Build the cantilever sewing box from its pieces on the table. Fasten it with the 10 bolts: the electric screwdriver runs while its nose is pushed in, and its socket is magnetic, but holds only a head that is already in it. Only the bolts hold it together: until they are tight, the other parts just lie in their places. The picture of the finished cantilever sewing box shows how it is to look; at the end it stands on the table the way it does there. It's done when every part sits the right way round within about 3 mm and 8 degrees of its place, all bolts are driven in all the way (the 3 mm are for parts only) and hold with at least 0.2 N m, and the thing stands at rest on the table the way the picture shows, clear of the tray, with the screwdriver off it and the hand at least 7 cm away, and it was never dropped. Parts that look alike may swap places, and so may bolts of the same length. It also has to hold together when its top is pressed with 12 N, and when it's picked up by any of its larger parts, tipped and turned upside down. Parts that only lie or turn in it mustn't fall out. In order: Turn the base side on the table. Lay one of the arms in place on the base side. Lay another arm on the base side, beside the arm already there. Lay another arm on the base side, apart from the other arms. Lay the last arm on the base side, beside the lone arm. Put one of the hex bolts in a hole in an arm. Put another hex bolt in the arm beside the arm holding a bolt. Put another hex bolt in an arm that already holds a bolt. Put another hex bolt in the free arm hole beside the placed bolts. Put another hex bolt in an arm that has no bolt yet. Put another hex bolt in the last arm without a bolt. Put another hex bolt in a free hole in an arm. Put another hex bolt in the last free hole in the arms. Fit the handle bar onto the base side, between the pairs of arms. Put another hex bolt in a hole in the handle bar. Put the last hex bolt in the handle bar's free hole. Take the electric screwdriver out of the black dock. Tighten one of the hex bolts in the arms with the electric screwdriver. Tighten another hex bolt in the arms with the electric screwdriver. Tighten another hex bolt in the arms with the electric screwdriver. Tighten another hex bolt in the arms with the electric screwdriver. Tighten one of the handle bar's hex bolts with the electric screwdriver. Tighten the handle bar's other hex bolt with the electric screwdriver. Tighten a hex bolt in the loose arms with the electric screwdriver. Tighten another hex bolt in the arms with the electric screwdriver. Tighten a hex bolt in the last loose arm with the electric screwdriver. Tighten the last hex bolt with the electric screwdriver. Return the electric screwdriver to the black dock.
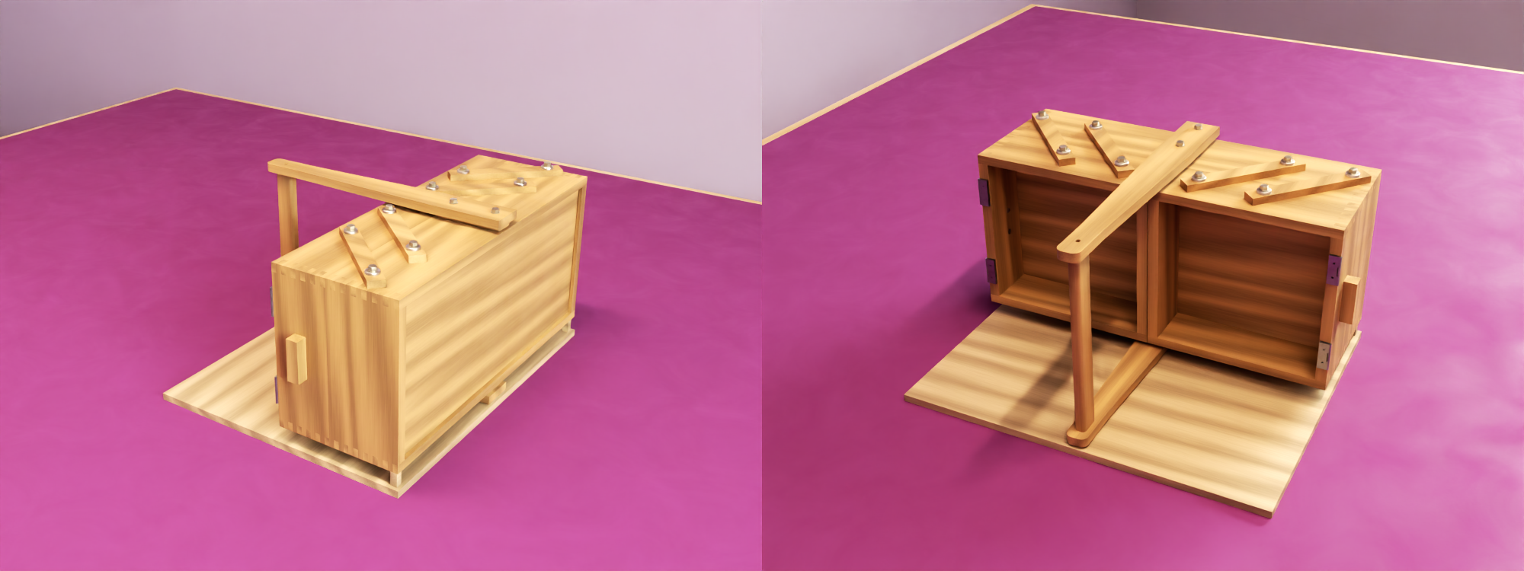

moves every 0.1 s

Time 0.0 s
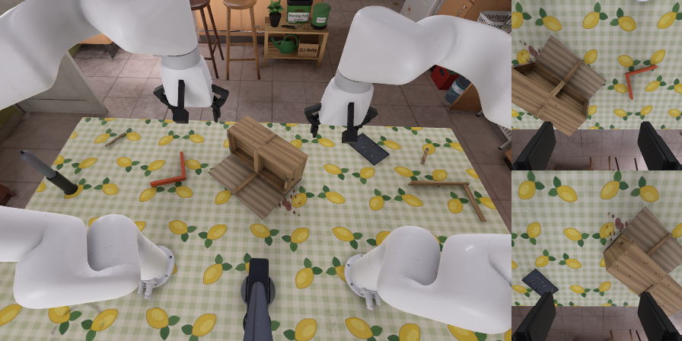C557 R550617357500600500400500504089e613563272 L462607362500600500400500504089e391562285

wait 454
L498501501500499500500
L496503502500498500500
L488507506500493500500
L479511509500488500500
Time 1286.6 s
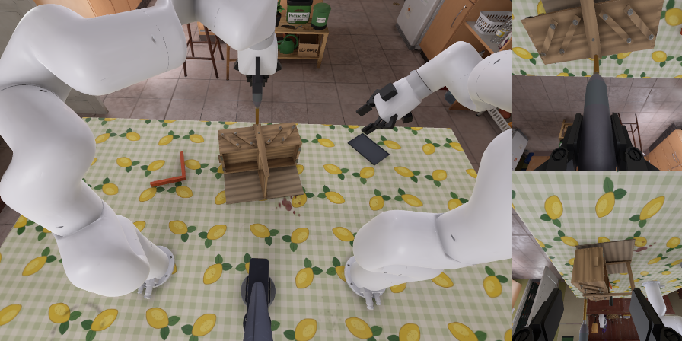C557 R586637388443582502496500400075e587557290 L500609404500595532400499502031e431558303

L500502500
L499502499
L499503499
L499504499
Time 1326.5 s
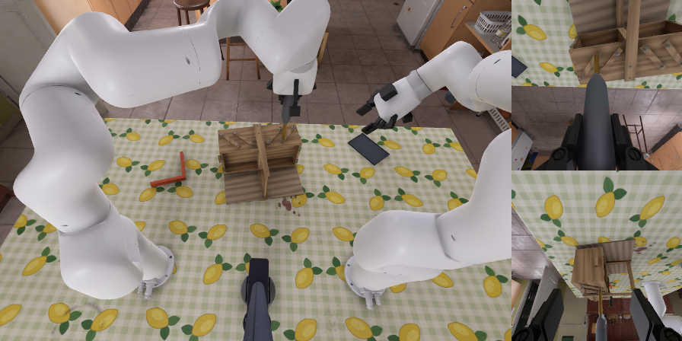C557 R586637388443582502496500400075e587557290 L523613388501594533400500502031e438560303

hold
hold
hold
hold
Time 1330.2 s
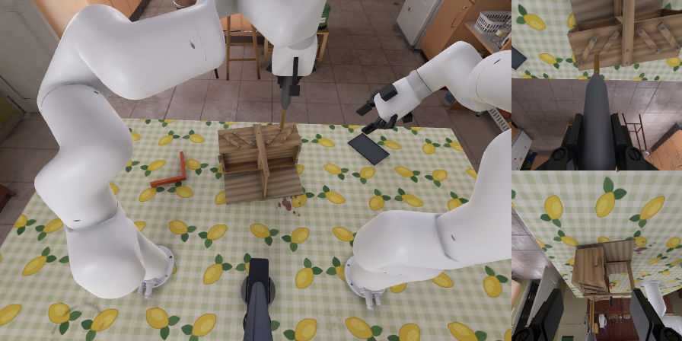C557 R586637388443582502496500400075e587557290 L522604397500595532400500502031e442562307

L497499517
L498498511
L499499506
hold
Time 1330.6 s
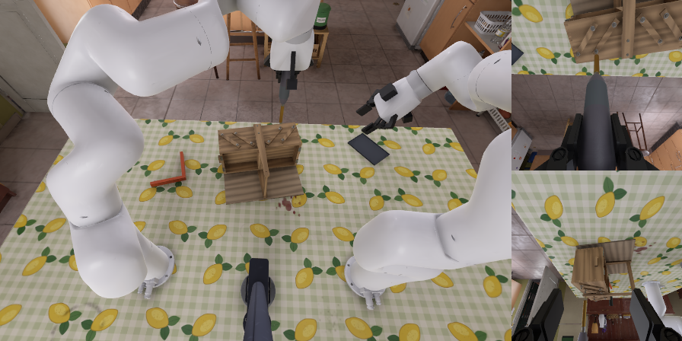C557 R586637388443582502496500400075e587557290 L521604402500595532400500502031e444563310

hold
hold
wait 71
L500500500
L501504500
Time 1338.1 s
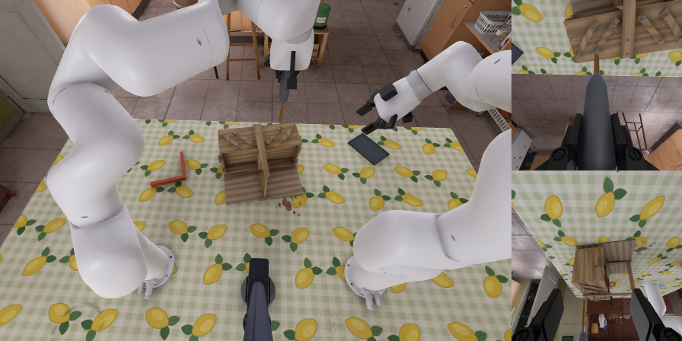C557 R586637388443582502496500400075e587557290 L521604402500595533400500502031e444563310

L501509500
L501512500
L500511499
L500506499
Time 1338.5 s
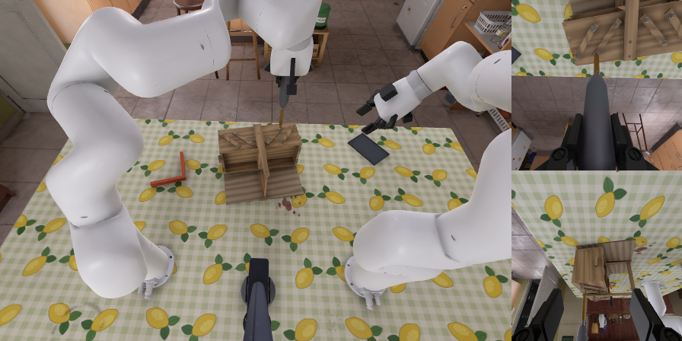C557 R586637388443582502496500400075e587557290 L521609402500595533400500502031e444563310

L500504499
L500503500
L500502500
L499502500
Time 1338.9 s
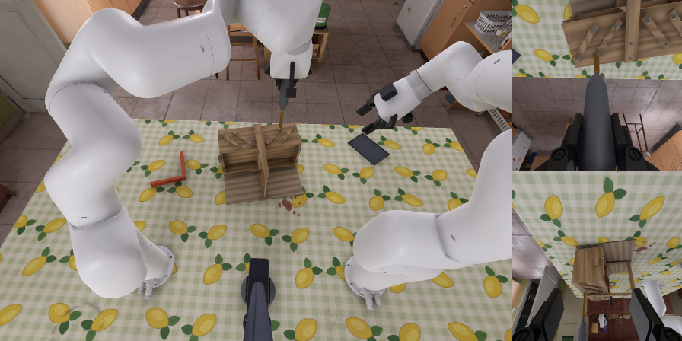C557 R586637388443582502496500400075e587557290 L521610402500595532400500502031e444563309

L499502499
L499503499
L500504499
L499504499
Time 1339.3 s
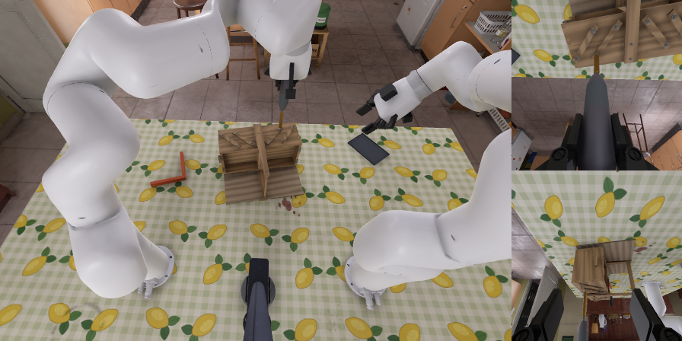C557 R586637388443582502496500400075e587557290 L521611402500595533400500502031e443563309

L499505499
L499507499
L500508499
L500508499
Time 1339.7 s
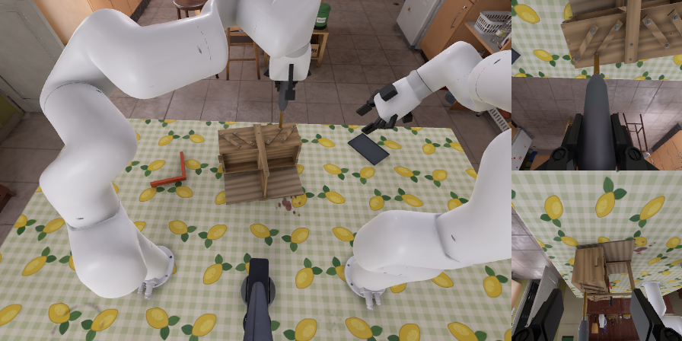C557 R586637388443582502496500400075e587557290 L521611401501594533400500502031e442562309

L500508499
L500508500
L500508500
hold
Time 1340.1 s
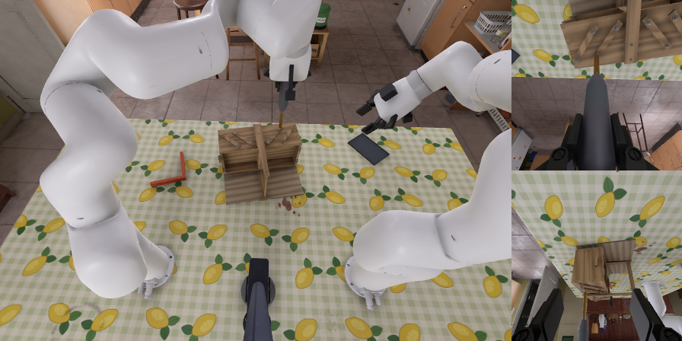C557 R586637388443582502496500400075e587557290 L521612401501594533400500502031e443562309

hold
hold
hold
L500508500
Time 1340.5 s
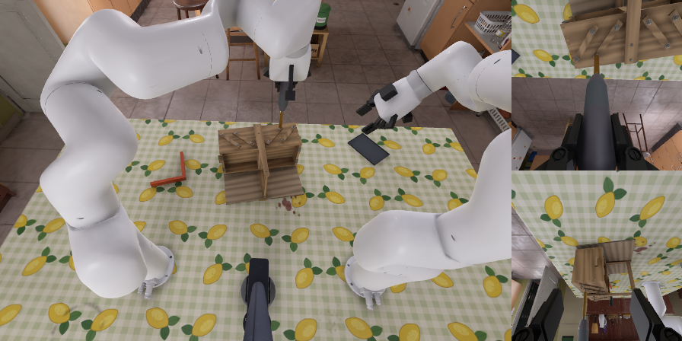C557 R586637388443582502496500400075e587557290 L521612401501594533400500502031e443562309

hold
hold
hold
L500508499
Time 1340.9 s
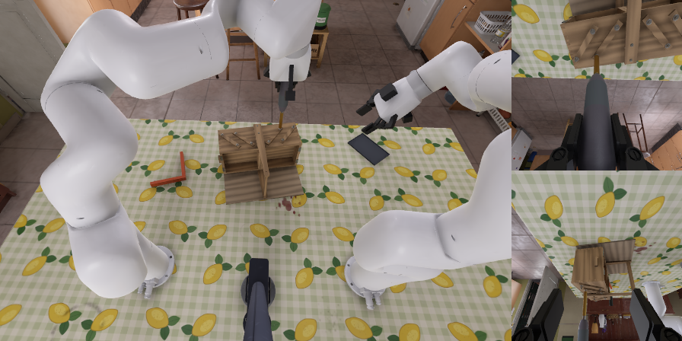C557 R586637388443582502496500400075e587557290 L521612402501594533400500502031e443562309

hold
hold
hold
L499508499
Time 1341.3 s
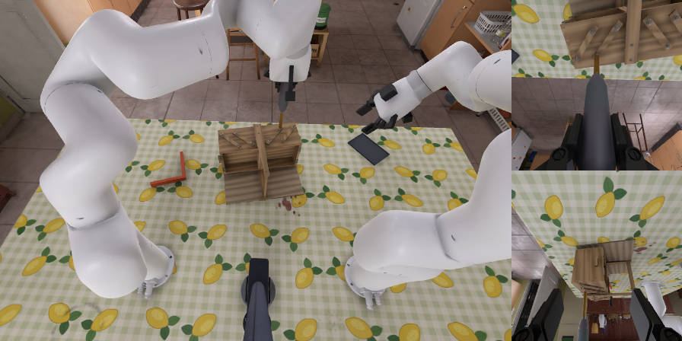C557 R586637388443582502496500400075e587557290 L521612401501594533400500501031e443562309

hold
hold
hold
hold
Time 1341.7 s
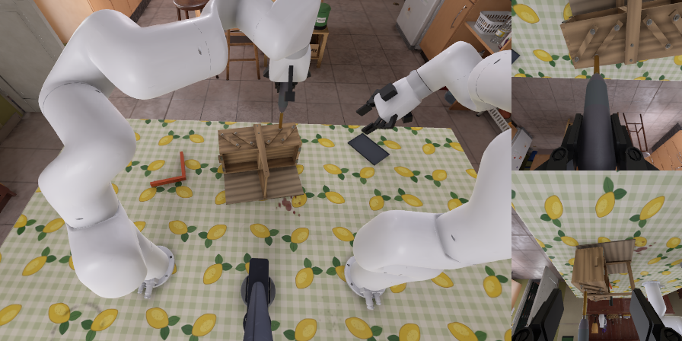C557 R586637388443582502496500400075e587557290 L521612401501594533400500502031e442562308

hold
L500508500
hold
hold
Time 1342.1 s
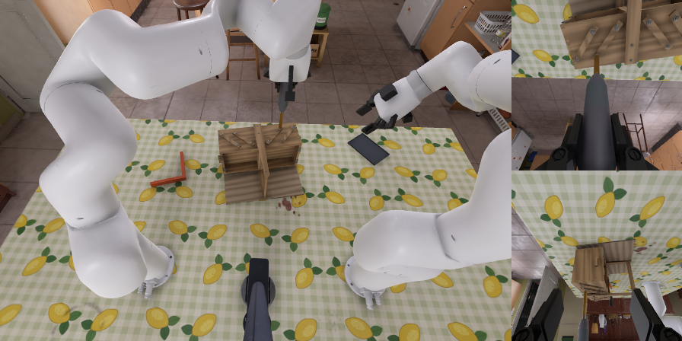C557 R586637388443582502496500400075e587557290 L521612401501594533400500502031e442562309

hold
hold
hold
L500508499
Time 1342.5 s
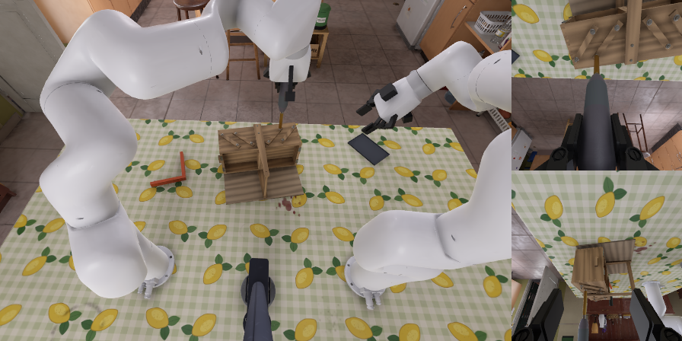C557 R586637388443582502496500400075e587557290 L521613401501594533400500502031e442562309

hold
hold
L500508499
hold
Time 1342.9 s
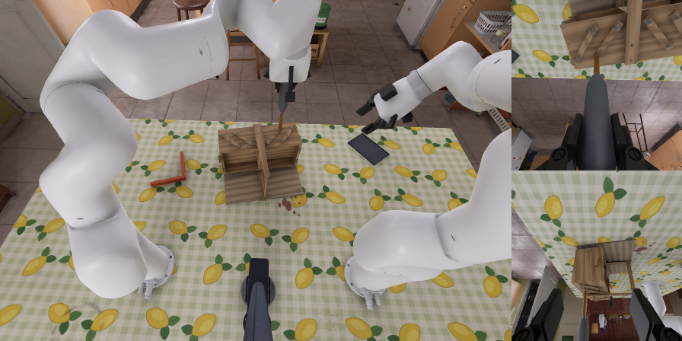C557 R586637388443582502496500400075e587557290 L521613401501594533400500501031e442562309

hold
hold
hold
hold
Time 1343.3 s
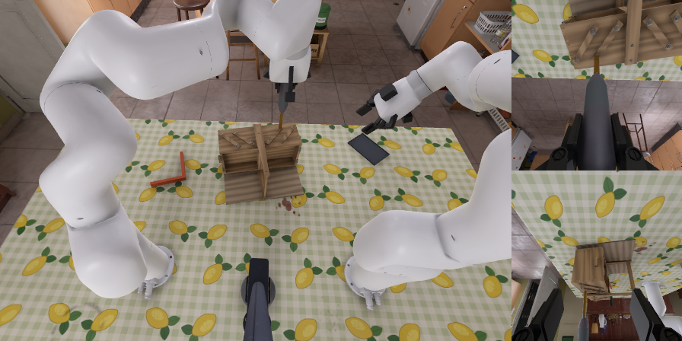C557 R586637388443582502496500400075e587557290 L521613401501594533400500501031e442562308

L500508499
hold
hold
L500508499
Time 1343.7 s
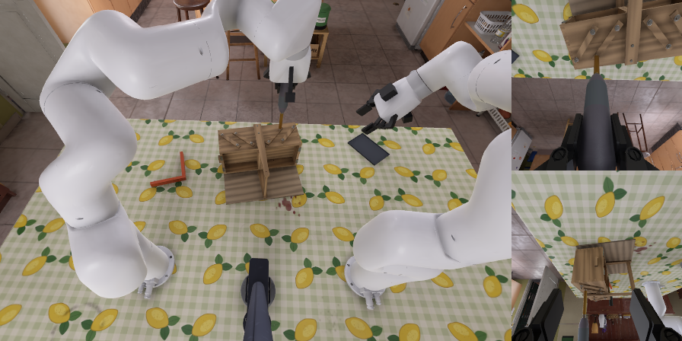C557 R586637388443582502496500400075e587557290 L521613401501594533400500501031e442562308

hold
hold
L500508499
L499508499
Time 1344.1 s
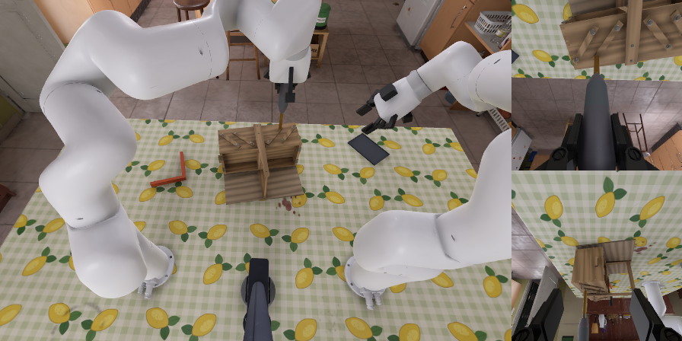C557 R586637388443582502496500400075e587557290 L521613401501594533400500501031e442562308

hold
hold
L500508499
hold
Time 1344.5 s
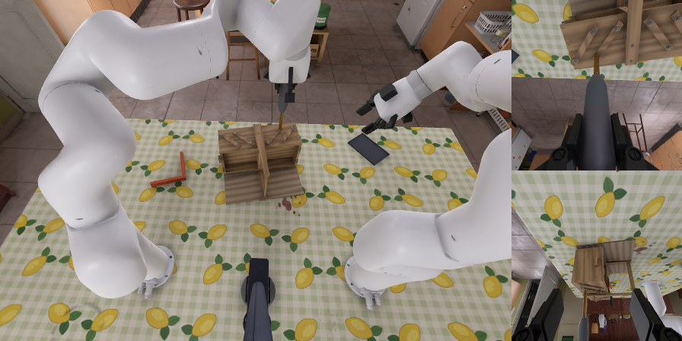C557 R586637388443582502496500400075e587557290 L521613401501594533400501501031e442562308

hold
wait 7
L500503500
L501497501
L501491502
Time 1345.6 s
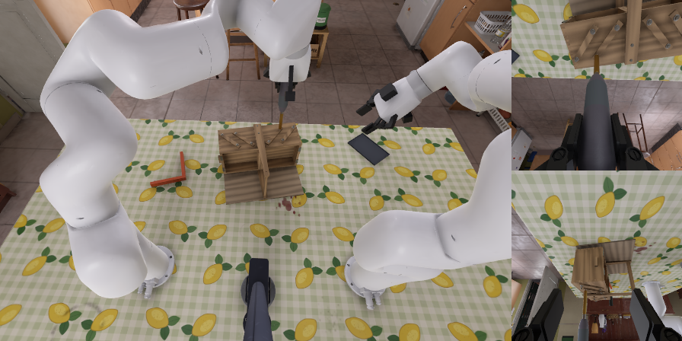C557 R586637388443582502496500400075e587557290 L521613402501594533400500501031e443563309

L500484501
L501479500
L504481499
L509490499
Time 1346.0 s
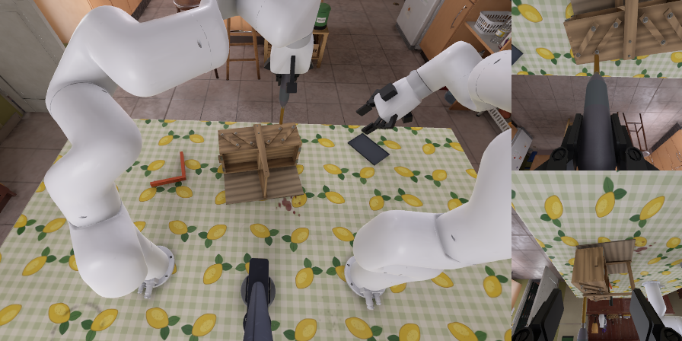C557 R586637388443582502496500400075e587557290 L521607402501595533400500502031e444563310

L514493502
L519494503
L521497503
L519499503
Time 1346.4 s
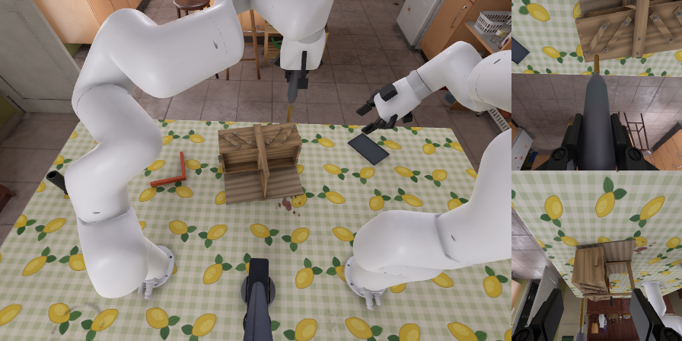C557 R586637388443582502496500400075e587557290 L529604403500595532400500502031e450567314

L515498502
L509498502
L506499501
hold
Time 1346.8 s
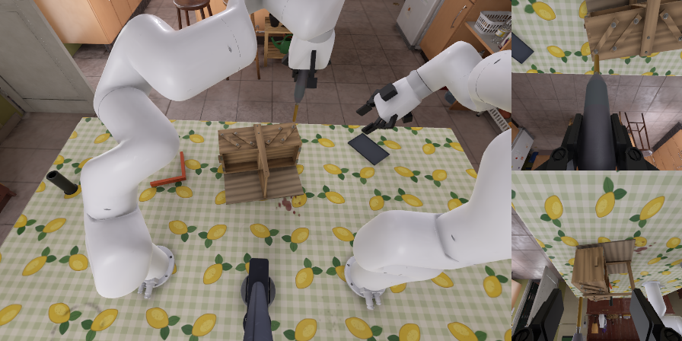C557 R586637388443582502496500400075e587557290 L533604403500595532400500502031e454570316

L501498500
hold
hold
hold
